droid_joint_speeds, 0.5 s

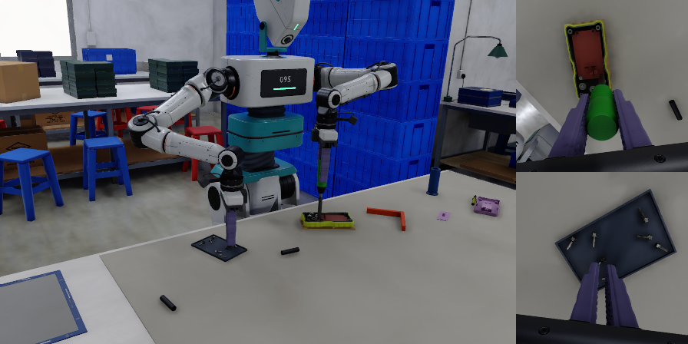R joints 26 65 -44 110 -117 84 148, 372 -355 794, -1 0 -100, -93 37 1, 10. L joints 98 11 -101 99 -84 79 -33, 390 -17 942, 0 -1 -100, 87 -50 0, 32. Torso joints 394. Base. Camera 1413 -984 1401, -78 54 -31, 56 83 3

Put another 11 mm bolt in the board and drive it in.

[0.01, -0.02, -0.01, -0.05, 0.00, -0.01, 0.54, 0.92, 0.00, 0.00, 0.00, 0.00, 0.00, 0.00, 0.00, 1.00, -0.003, 0.000, 0.000, 0.000]
